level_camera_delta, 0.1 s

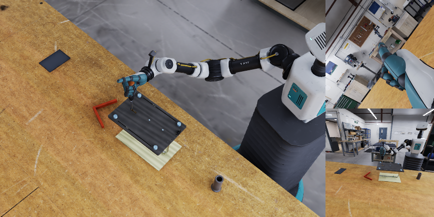R -68 1334 1011, 2 -7 -100, -100 -4 -1, 0, tips 55 100 78, 22 31 65, 5 29 63, -11 30 66, -28 38 71. Base. Camera 1703, 4 81 58, 100 -5 0

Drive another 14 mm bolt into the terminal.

R500504499499500499500t500500500i500504496m500505495r500502495l500500498 B500500500
